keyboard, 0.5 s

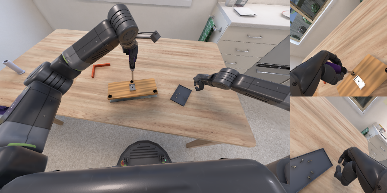R 324 499 382, -1 100 0, 7 0 100, 1, tips 17 36 106, 18 59 108, 7 44 74, -10 40 66, -21 39 60. L -62 333 424, -11 99 -5, -7 -6 -100, 22, tips 15 -28 124, 24 -63 125, 7 -67 125, -11 -43 57, -22 -42 51. Base. Head -3 53. Camera 555, 0 85 53, 100 0 0

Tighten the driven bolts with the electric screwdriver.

L> x15
